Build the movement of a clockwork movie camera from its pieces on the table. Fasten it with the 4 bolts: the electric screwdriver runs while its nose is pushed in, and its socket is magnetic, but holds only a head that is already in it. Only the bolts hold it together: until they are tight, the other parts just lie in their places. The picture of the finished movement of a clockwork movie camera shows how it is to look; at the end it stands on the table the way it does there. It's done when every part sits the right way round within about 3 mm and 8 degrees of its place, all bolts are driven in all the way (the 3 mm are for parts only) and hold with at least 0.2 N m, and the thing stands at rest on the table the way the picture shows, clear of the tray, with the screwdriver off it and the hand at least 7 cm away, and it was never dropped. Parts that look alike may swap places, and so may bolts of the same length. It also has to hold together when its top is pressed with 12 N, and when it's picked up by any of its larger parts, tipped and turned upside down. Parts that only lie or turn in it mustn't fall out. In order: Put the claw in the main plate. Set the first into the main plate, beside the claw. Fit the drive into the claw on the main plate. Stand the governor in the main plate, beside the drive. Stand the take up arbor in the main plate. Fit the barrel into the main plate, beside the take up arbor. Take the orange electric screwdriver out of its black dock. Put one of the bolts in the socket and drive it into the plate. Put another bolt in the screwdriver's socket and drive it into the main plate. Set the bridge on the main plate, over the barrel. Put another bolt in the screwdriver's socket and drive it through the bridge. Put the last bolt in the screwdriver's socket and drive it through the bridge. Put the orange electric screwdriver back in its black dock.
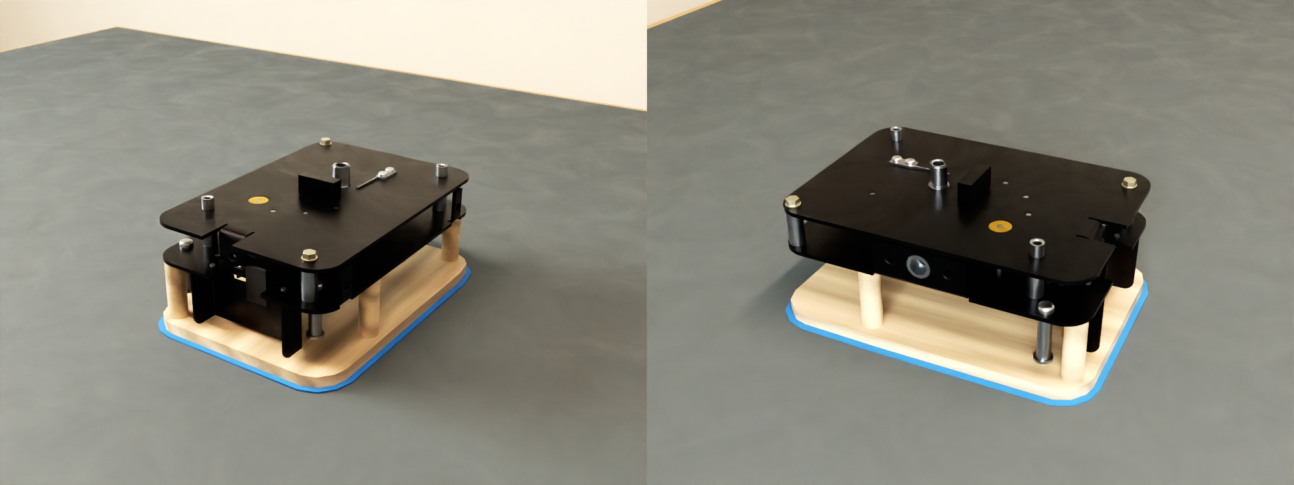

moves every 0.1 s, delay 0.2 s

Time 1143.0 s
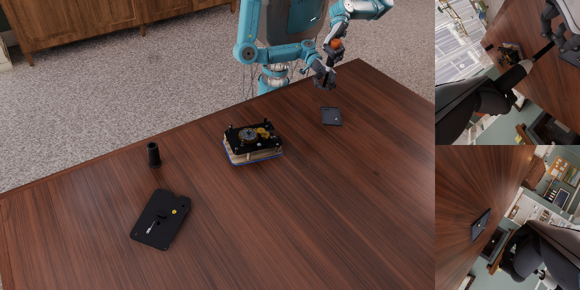C546 R610711535470524407595497469000t517538606i519552608m507545563e531691573 L616667523539527412591476533000t537434601i520466574m505466572e675658615

hold
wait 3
Re496524580
hold
R493502499i500498499
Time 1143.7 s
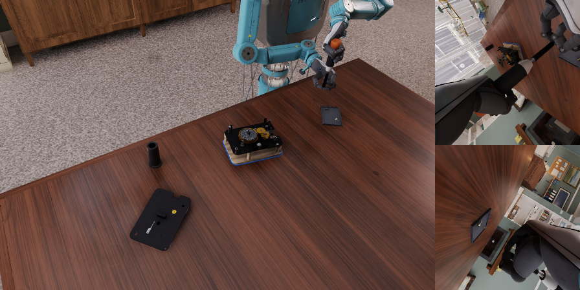C546 R611711535471524407595497469000t517538607i519552608m507545563e531695582 L616667523539527412591476533000t537434601i520466574m506466572e675658615

Rt500501499i499503501m500499503
Rt500496500i499508502m500500504
Rt500493499i498511501m500499504 Lm501491480
Rt500494500i498510501m500499507 Li502488481
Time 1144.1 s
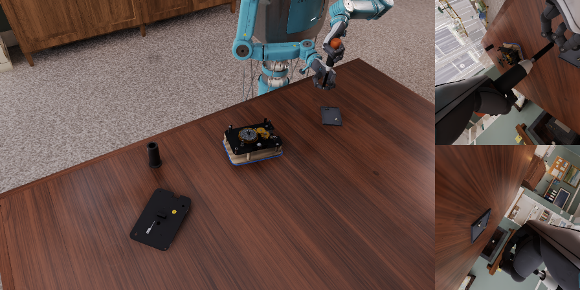C546 R610711535470524408595497469000t517538607i519551606m507544565e530697593 L616667522539527412591476533000t537435601i520466574m506466572e675658615

Lt497492496
Ri500502500m500500505
hold
Ri500499500m500500502
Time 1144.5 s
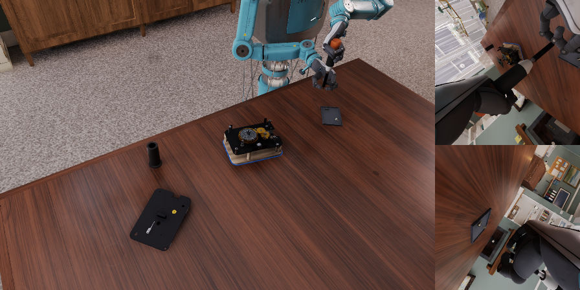C546 R610711535470523407595497469006t517532607i518562608m507543572e530697593 L616667523539527412591476533000t537435602i519466573m506466572e675658615

hold
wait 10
R501500502 L501499500t496491494
R503499507 L504498499
R504497513501500499500 L509496496
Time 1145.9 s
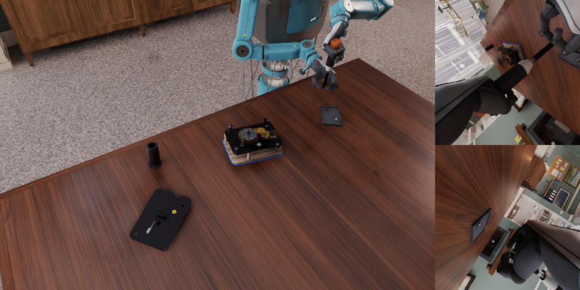C546 R610711535470523407595497469006t517532607i518562608m507543574e530697593 L616667523539527412591476533000t537435602i519466573m506466572e675658615

R505493517502501498500 L515494493
R503491516504502495500 L518492491
R498490505508503492500 L519492491
R493491493511504489500 L517492492t497492495
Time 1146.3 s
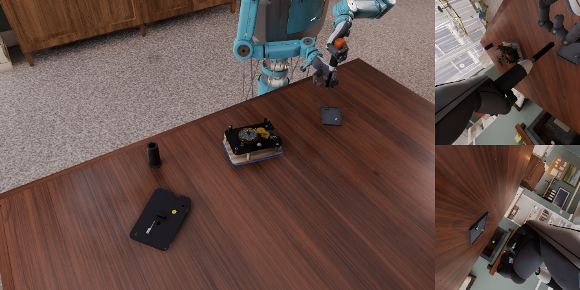C546 R612709540470526408595496468006t517532607i518562608m507543574e532698598 L621666520539527412591476533000t536435602i519466573m506466572e678656615

R490491487512505488500 L512494494
R489491486511505488500 L508496496
R489491486511505488500
R489492486512505488500
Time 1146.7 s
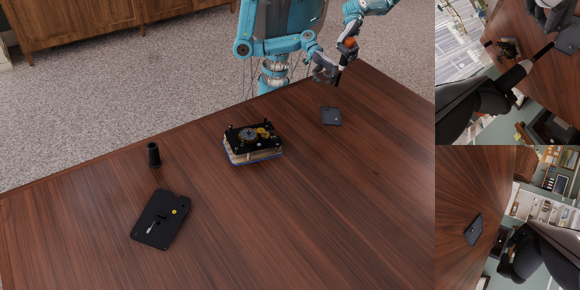C546 R609706538470546416591486460006t517532607i518562608m507543574e531698598 L627663517539527412591476533000t536435602i519466573m506466572e681653616

R490492486512504488500
R490491485511504488500
R490491485511505488500
R491492485511505488500
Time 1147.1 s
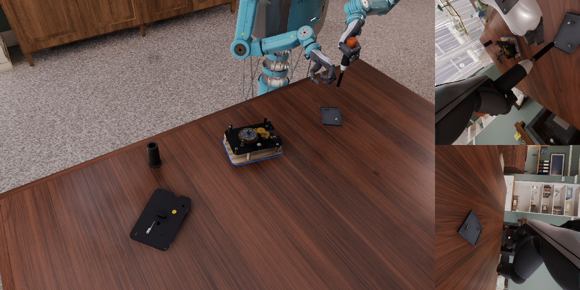C546 R604703532475565428585478451006t517532607i518562608m507543574e529697596 L628663517539527412591476533000t536435602i519466573m506466572e681653616

R491492485511505488500e499498489 L500499500
R490491485512505488500
R489491485512504488500
R489492485511504488500
